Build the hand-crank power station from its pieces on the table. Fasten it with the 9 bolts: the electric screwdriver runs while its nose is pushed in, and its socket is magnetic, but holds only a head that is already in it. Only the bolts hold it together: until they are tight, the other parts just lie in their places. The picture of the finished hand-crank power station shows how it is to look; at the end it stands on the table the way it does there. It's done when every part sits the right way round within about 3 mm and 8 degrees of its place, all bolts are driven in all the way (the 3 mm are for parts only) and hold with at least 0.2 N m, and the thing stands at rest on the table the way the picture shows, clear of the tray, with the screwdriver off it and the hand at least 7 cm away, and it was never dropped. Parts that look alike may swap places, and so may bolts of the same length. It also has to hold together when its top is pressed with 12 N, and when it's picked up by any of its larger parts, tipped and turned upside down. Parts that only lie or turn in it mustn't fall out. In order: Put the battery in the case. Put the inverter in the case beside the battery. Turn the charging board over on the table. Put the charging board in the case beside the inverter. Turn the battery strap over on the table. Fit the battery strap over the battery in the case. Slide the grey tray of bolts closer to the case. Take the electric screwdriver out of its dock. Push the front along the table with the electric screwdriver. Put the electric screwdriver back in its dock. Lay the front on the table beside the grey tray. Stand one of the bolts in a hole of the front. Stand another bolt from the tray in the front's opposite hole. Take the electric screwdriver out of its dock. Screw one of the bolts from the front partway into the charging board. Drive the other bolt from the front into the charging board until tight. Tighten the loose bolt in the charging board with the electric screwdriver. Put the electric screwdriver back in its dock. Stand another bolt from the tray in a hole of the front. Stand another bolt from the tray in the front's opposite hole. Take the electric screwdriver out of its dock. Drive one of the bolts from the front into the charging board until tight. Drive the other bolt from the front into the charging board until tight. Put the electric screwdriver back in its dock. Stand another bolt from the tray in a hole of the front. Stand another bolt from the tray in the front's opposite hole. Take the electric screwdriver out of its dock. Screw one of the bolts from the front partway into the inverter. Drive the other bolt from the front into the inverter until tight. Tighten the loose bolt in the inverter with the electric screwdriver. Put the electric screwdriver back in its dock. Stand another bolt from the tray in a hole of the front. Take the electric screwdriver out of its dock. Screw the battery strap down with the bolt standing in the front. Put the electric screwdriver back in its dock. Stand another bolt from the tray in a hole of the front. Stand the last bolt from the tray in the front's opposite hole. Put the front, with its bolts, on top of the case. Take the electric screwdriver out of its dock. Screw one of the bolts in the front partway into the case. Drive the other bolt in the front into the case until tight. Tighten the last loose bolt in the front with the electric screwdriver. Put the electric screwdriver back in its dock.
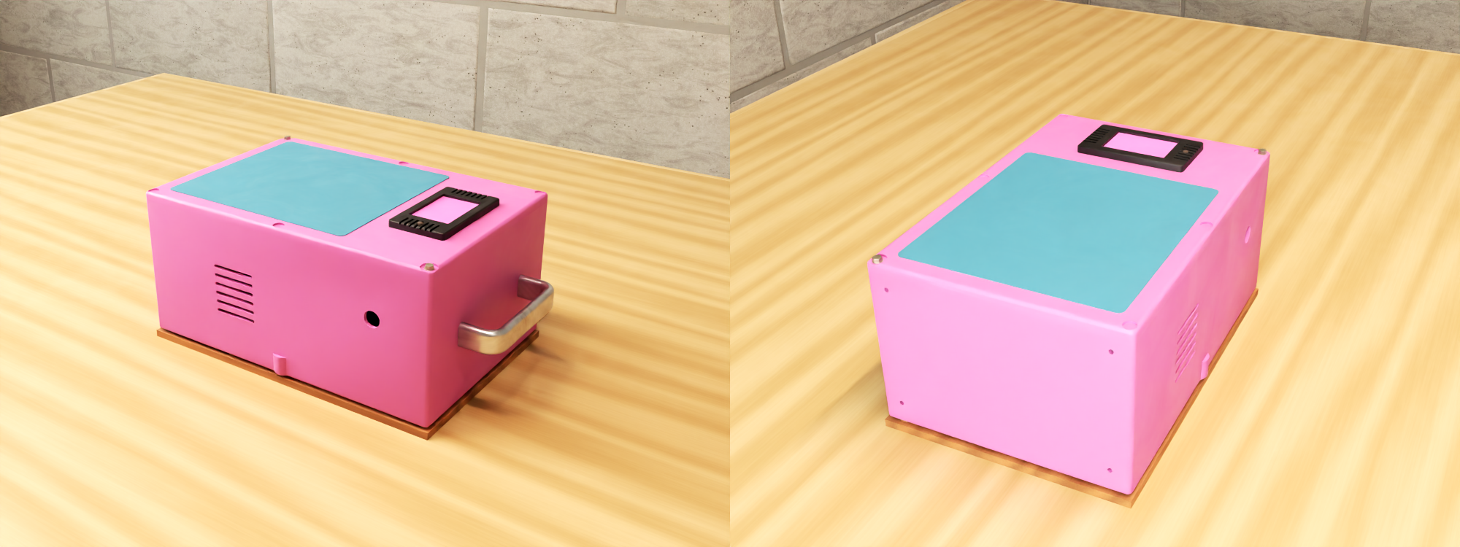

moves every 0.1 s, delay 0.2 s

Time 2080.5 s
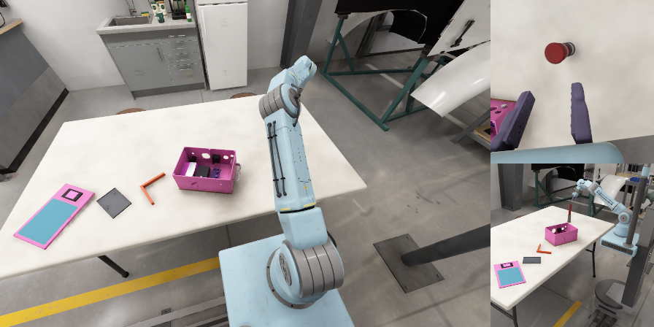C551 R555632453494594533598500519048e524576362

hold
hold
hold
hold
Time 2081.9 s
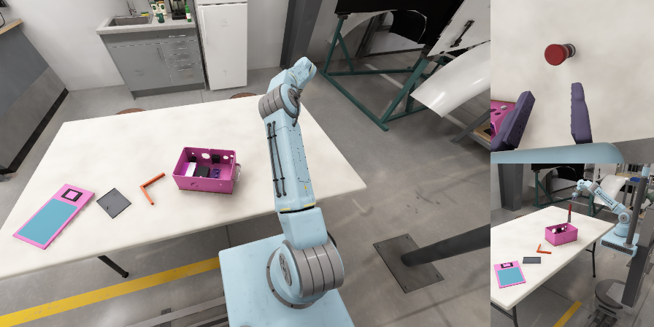C551 R554636454493592538598500519048e523577362

R498516506504500501500
R499507504
hold
R500500500
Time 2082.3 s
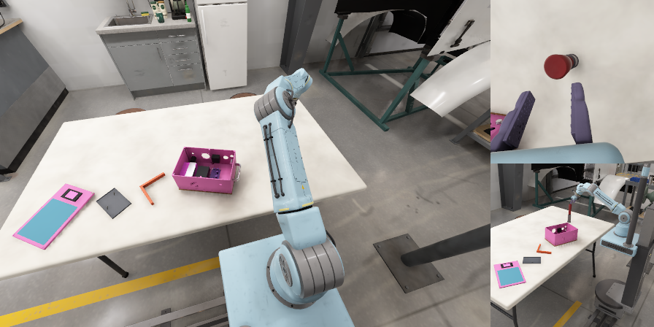C551 R552642456492590543598500519048e521579363

hold
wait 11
R500501500
R500507503
R500513507500499500500
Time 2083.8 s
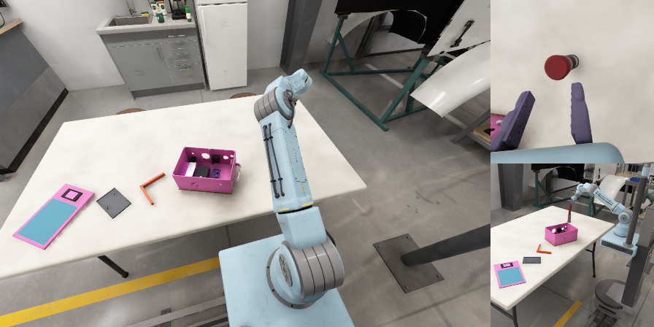C551 R553642456492590543598500519048e521579363

R500514507
R500511505
R499509505
R499509505
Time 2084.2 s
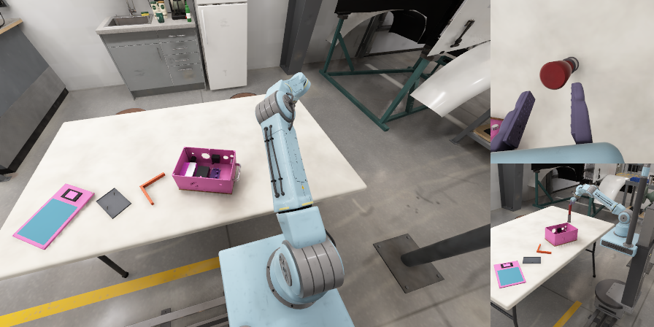C551 R552647459491590543598500520048e523584365

R499509504
R499509504
R499509505
R499509505
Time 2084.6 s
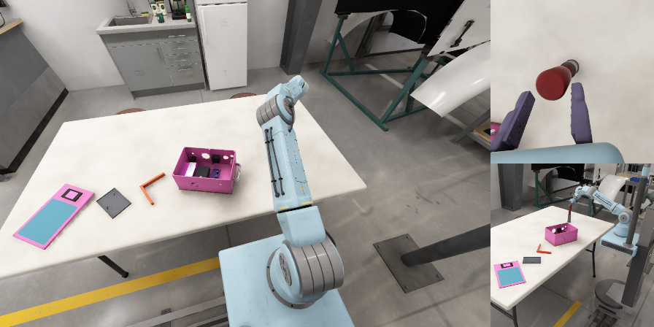C551 R552651461491590543598500520048e524587366

R499510505
R499510504
R499509504
R499510504
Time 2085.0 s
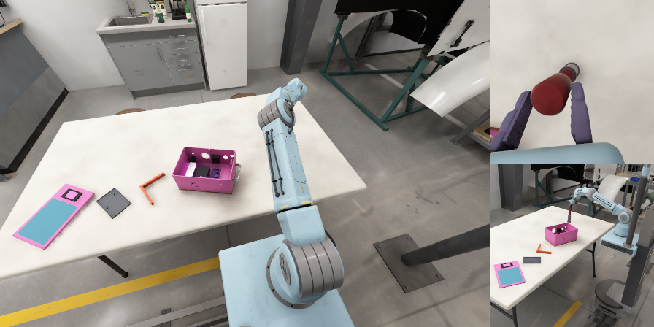C551 R552655463491590543598500520048e525591368

R499509505
R498508504
R498506502
R498504501
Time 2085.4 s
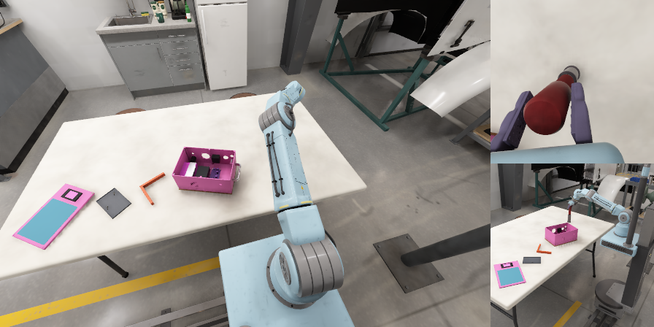C551 R551659465491590543598500520048e526595369

R499502501
R499501500
hold
hold
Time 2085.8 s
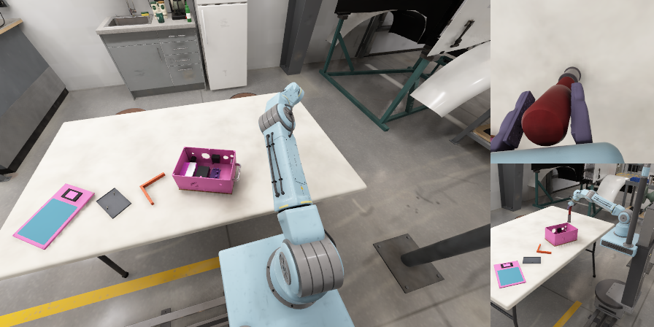C551 R550660465491590543598500520048e526596369

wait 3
R500500500500500500460
R500500500500500500460
R500500500500500500460
R500500500500500500490
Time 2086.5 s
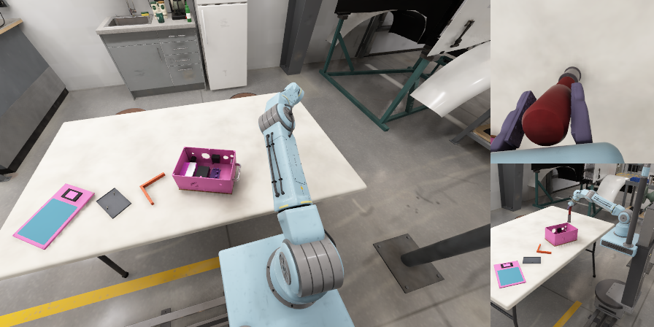C551 R550660465491590543598500520034e526596369

R500500500500500500490
R500500500500500500490
hold
hold
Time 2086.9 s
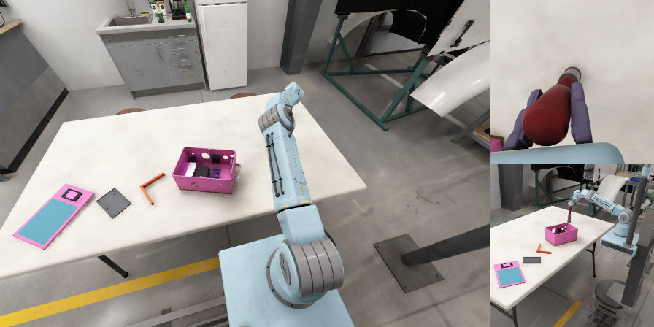C551 R550660465491590543598500520034e526596369

hold
hold
hold
hold
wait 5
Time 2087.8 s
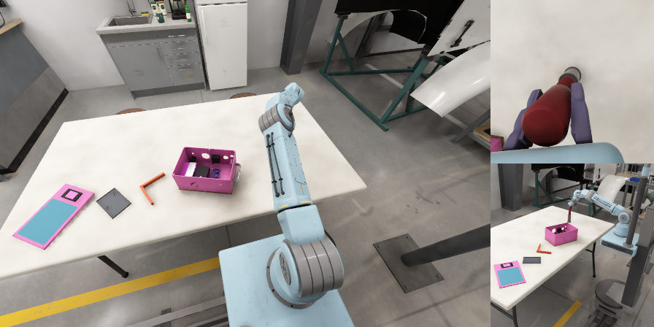C551 R550660465492590543598500520034e526596369

hold
hold
hold
R500497500
R500491500
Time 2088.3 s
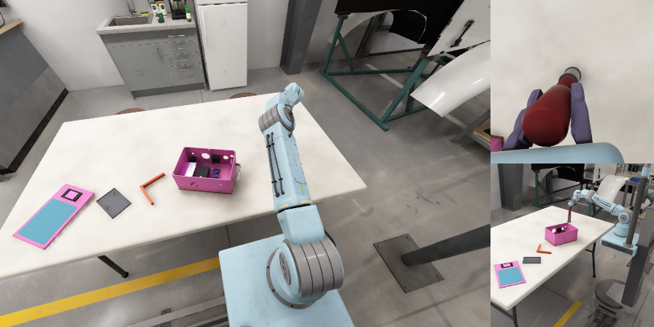C551 R550660465492590543598500520034e526596369

R500485500
R501481500
R500479500
R501473500
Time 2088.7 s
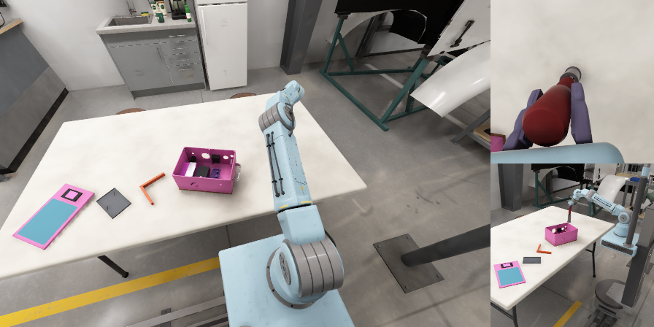C551 R551656465492590543598499520034e526594368

R501465500
R500462499
R500464499
R500471500
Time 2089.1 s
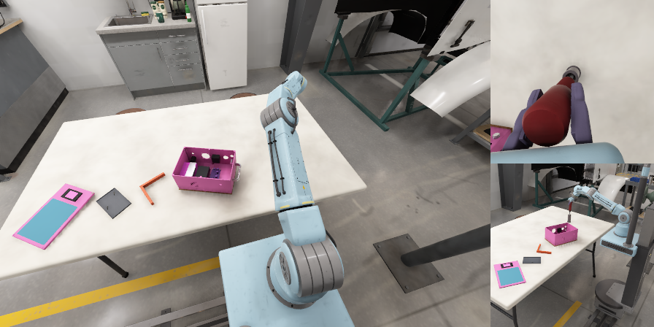C551 R551644465491590543598500520034e527587367

R500480501
R500491501
hold
hold
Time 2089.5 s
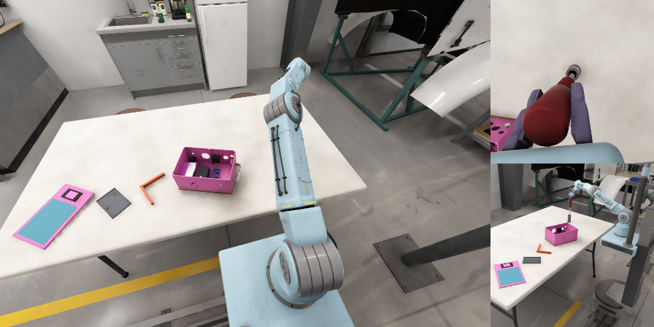C551 R551633465492590543598500520034e529584366

R500499499
hold
hold
hold
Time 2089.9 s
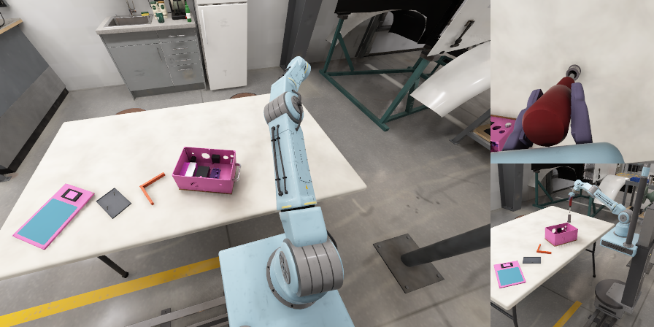C551 R551633465492590543598500520034e529584366

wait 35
B500504500
B500510500
B500519500
B500526500
B500533499
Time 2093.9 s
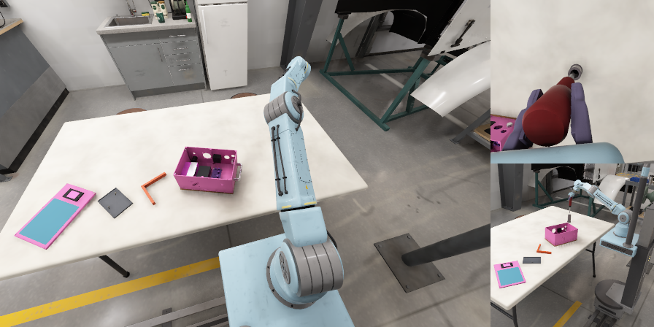C551 R551633465491590543598500520034e530584366

B500540499
B500546500
B500551500
B500556500
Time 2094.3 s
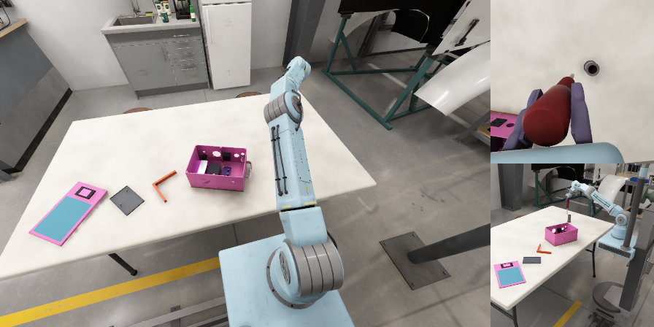C551 R551633465492590543598500520034e532584367

B500561499
B500564499
B500567499
B501568499
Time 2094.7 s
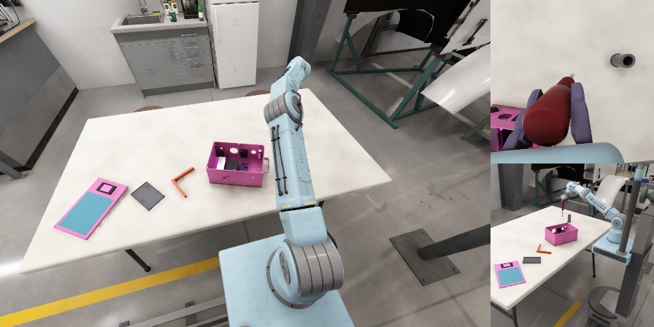C551 R551633465492590543598500520034e529584366

B501569499
B499570500
B499569500
B501568499
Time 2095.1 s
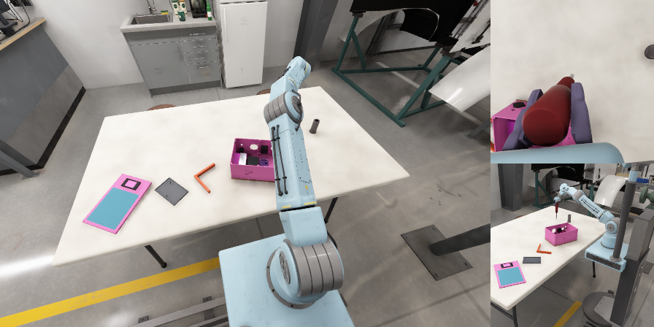C551 R551633465492590543598500520034e529584366

B501566499
B499563499
B499558500
B500553500
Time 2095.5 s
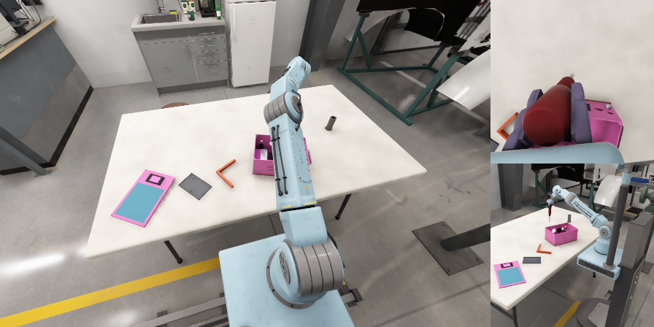C551 R551633465492590543598500520034e529584366

B500549499
B500544499
B500538500
B500530500
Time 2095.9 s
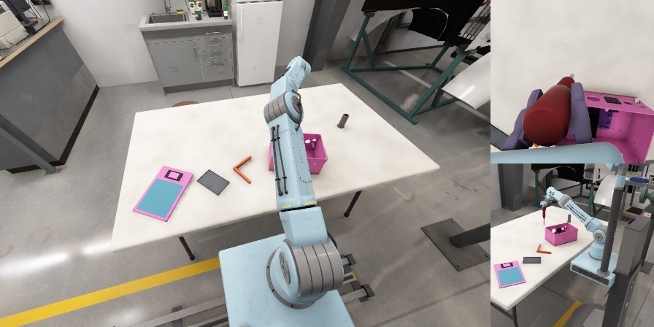C551 R551633465492590543598500520034e529584366

B500522500
B500515500
B500508500
hold
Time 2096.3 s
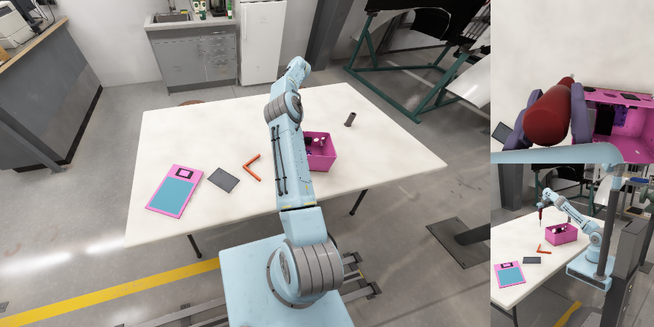C551 R551633465492590543598500520034e529584366

hold
R500499500
hold
hold
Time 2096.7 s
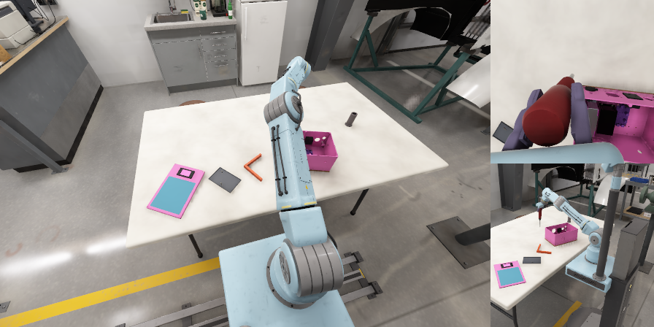C551 R551633465492590543598500520034e529584366

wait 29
R494496502502504505500
R485493505505510511500
R478490509506514517500
R474488512507517521500
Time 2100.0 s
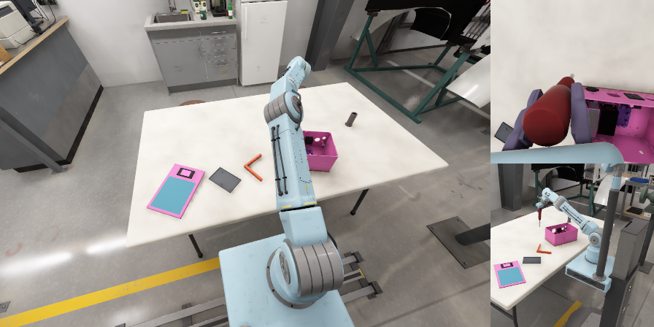C551 R549632466489589545599504516034e528583365

R475487513507518523500
R474487512507518524500
R475487511506518525500
R476487510504517525500
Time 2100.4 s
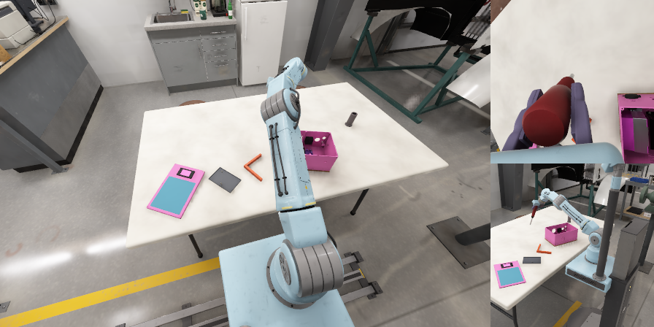C551 R537627472474576560592539490034e525580364

R478487509503516524500
R480487509503516524500
R482487508502516524500
R484488506501516524500
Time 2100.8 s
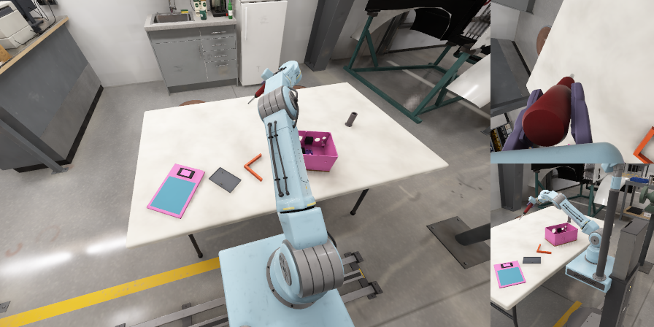C551 R528622476467563570570566474034e523577362

R485489505500516524500
R487490505500515523500
R488491504499515523500
R489492503498514523500
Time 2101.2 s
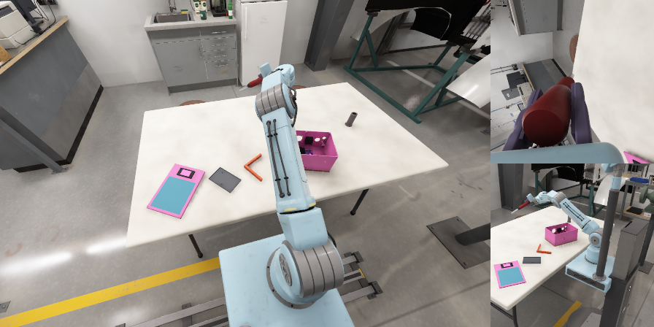C551 R521618478464550579535586462034e520574361

R490493501498514523500
R492494501498514523500
R491496500497513522500
R491497499497513522500
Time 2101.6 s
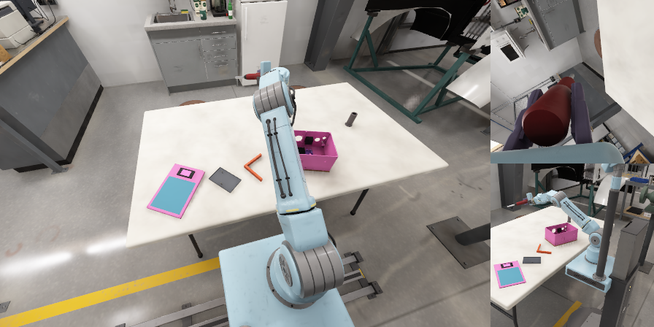C551 R517615480467540585495590456034e519571359

R492498498496513522500
R492498497496513523500
R493501496495513522500
R492502496495513522500
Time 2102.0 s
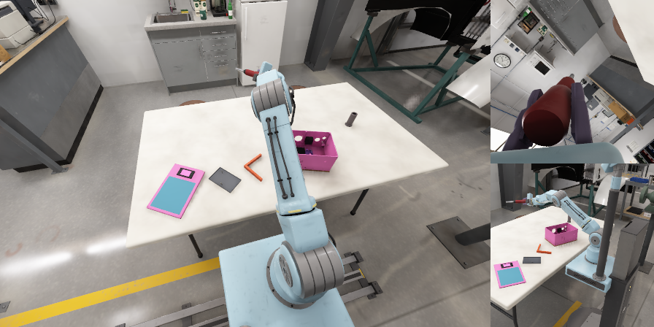C551 R513614479472535589457579456034e517569357

R492503495495513522500
R492504495494513522500e491497496
R492506494494512521500
R491507493494512521500
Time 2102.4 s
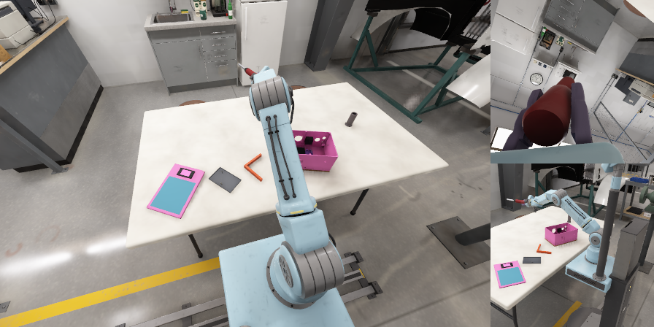C551 R510615477479534592426555462034e515567355

R491509491493513522500
R489509489493513522500
R489510488492513522500
R489512487491513521500
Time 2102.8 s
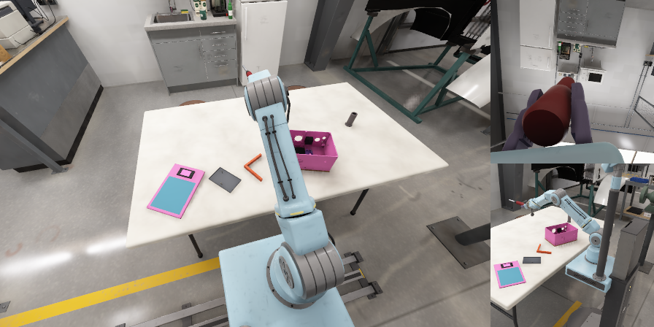C551 R506619474485538591406523475034e511565353

R488513485491514521500
R485512484491514522500
R485513482490514522500
R485515480490514522500
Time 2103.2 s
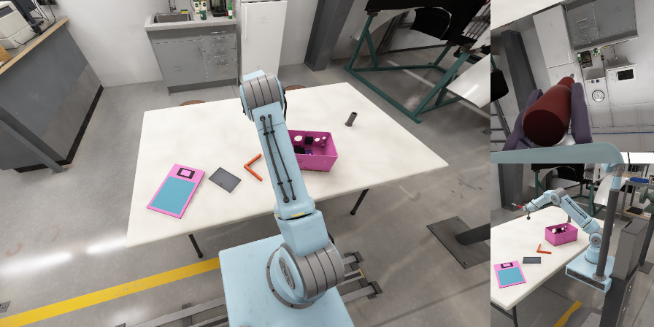C551 R500625467491547588401485498034e509563351

R482516478489514521500
R480516477488515521500
R480516475487515521500
R478517472486516522500
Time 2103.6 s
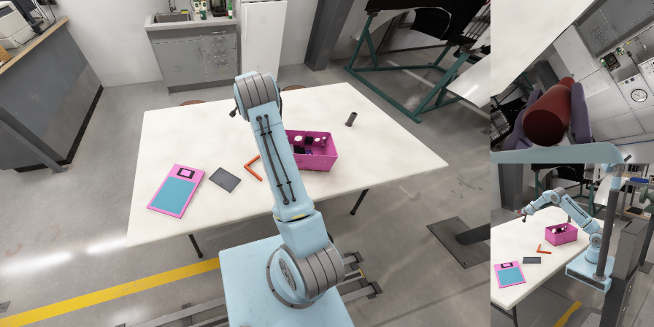C551 R494632459492557582411458520034e505560348

R477516470486516521500
R474515467485516520500
R473513465484516520500
R472513463483516520500
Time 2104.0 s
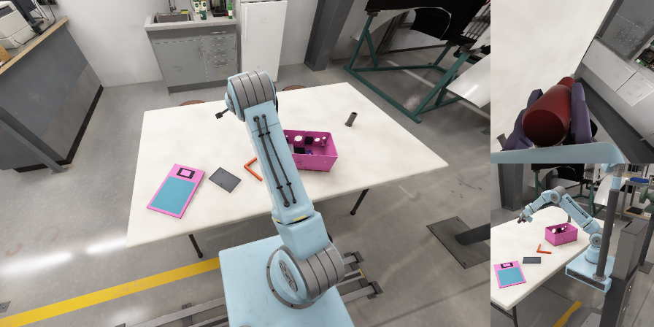C551 R483639447489571570437441550034e502557344

R471513462483515518500
R470511461483515517500
R469510458482516517500
R470510458481516517500
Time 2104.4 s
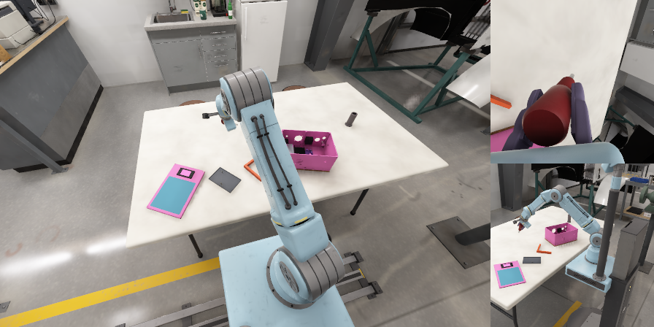C551 R471645431482583553470444577034e499554340

R469508456479516516500e499494494
R468504455479516515500
R469503456480515513500
R472505460481513511500
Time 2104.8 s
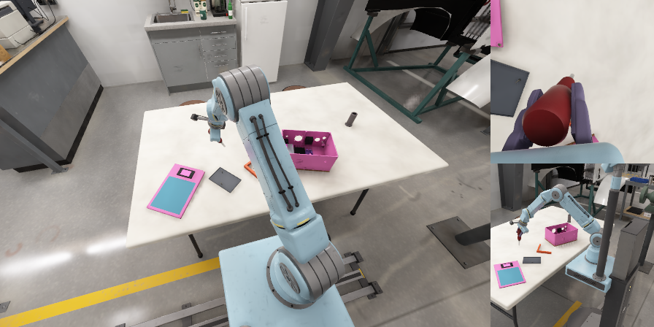C551 R457649412471590533503466594034e498552337

R480507471485510509500
R487509481491506505500
R495507492496503502500
R498503497
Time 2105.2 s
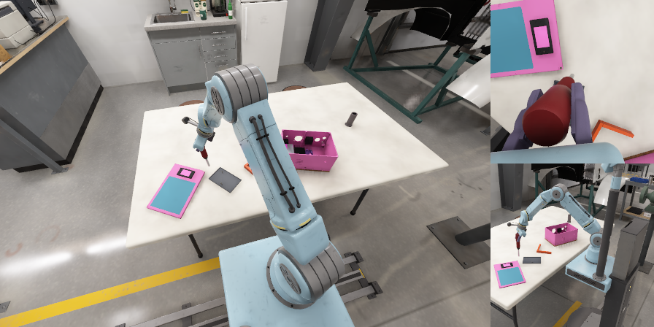C551 R447652397461591517524492597034e496551336

hold
hold
hold
hold
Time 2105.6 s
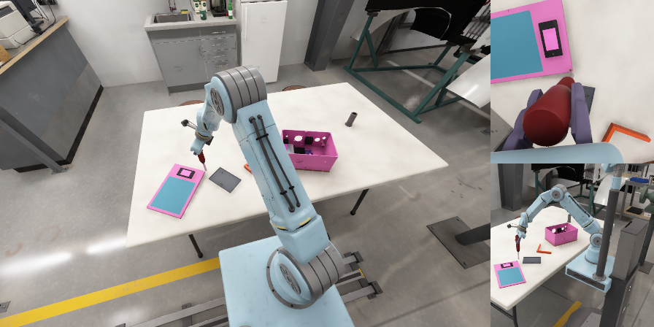C551 R446654396461591516525494597034e496552336

hold
hold
R500499500499500500500
hold
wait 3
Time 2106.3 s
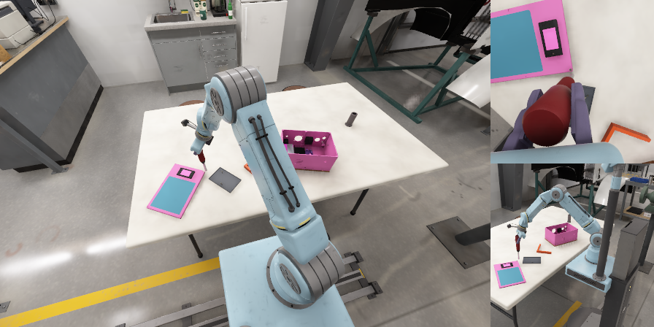C551 R446654396461591515525495597034e496552336

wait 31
R498500500
R495501500
R492502500
R491502500
R494502500
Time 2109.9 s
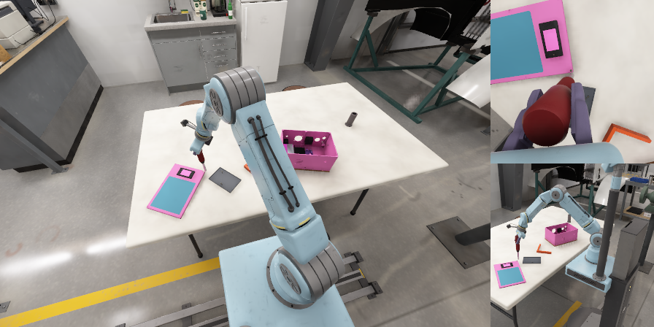C551 R444654396461591515526495597034e495553336

R498502500
hold
hold
hold
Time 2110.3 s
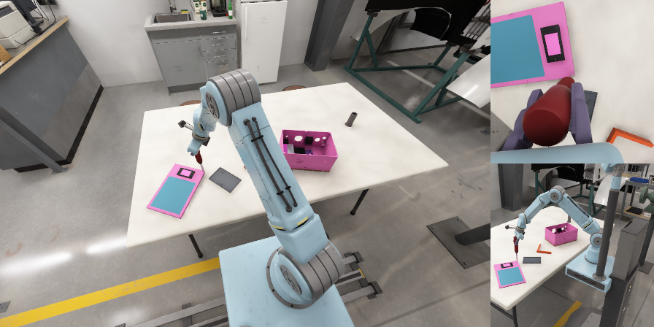C551 R442655396461591515525495597034e493554337

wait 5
R500499501
hold
R500500501
R500501500
hold
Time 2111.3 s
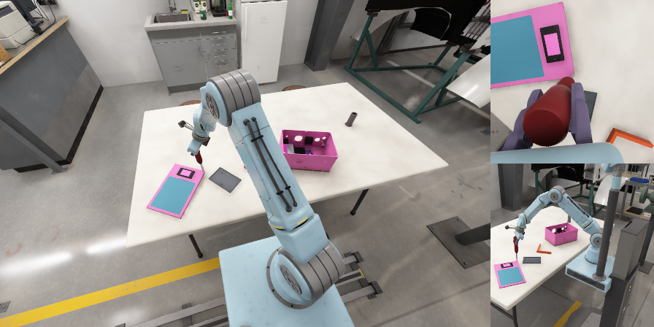C551 R442655397461591515525495597034e493554337

R500501500
R500501500
R500501500500498500500
R499501500500491500500
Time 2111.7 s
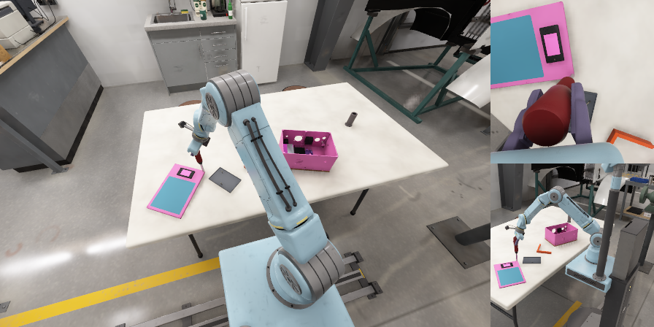C551 R442656397461591515525495597034e493555337

R498501500500485500500
R497501499500482500500
R496500498499481499500
R497500497499482499500
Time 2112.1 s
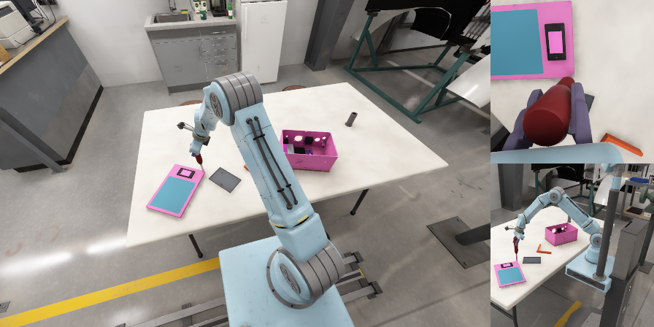C551 R441657396459591506503495600034e495557341

R498500497500482500500
R499500499500482500500
R498500500499481499500
R497500500499481499500
